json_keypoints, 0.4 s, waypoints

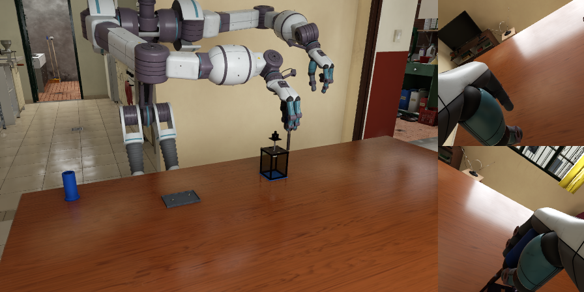R 667 372 207, 15 1 -99, 98 -16 15, 17, tips 21 38 153, 33 75 154, 9 74 155. L 477 648 294, 0 0 -100, -98 -18 0, 19, tips 21 -31 153, 23 -85 155, 8 -54 93. Base. Camera 1620 -302 522, -87 36 -33, 39 92 0
{"right": {"points": [649.1, 370.7, 325.1, 649.4, 374.9, 203.8, 685.1, 368.9, 209.2], "thumb": [20.9, 37.7, 152.6], "index": [33.3, 75.5, 154.0], "middle": [8.6, 74.0, 154.6]}, "left": {"points": [476.1, 647.7, 414.3, 457.5, 644.4, 294.2, 495.5, 651.5, 294.4], "thumb": [21.4, -30.7, 153.1], "index": [22.7, -85.0, 155.1], "middle": [8.3, -54.4, 92.8]}, "base": [0.0, 0.0, 0.000]}

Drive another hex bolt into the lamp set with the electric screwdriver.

{"right": {"points": [651.1, 370.8, 326.1, 658.4, 373.8, 205.9, 679.7, 370.3, 209.1], "thumb": [24.4, 58.3, 145.8], "index": [30.8, 60.2, 148.1], "middle": [8.7, 68.0, 152.3]}, "left": {"points": [475.6, 647.7, 414.3, 457.3, 644.4, 294.2, 494.9, 651.4, 294.4], "thumb": [21.5, -30.4, 153.2], "index": [22.7, -84.8, 155.0], "middle": [8.0, -54.5, 92.2]}, "base": [0.0, 0.1, 0.000]}
